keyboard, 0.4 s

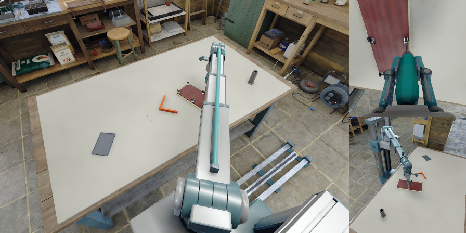R 229 757 891, -5 100 3, 68 2 73, 28. Base. Camera 902, 0 79 61, 100 0 0

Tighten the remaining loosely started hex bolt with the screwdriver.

> r7 w1 x28
